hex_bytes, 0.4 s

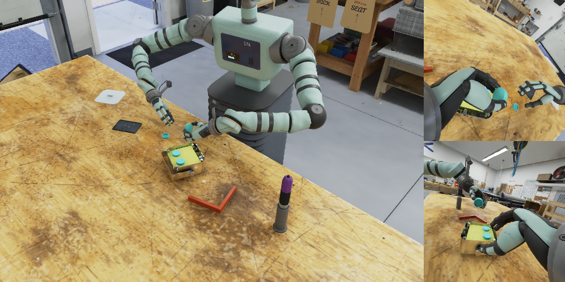R -169 890 1288, 58 73 -36, -9 -38 -92, 44, tips 13 11 105, 20 67 105, 5 68 106. L -85 849 1179, -47 33 82, 67 -47 57, 26, tips 13 -19 104, 20 -57 106, 5 -57 105. Base. Camera 1026, 0 61 79, 100 0 0

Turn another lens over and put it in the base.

6C65E0805AD23E17A173A8008008008008008008008008007C57D484F766590A96DB37F27FD804800800800800800800800800800
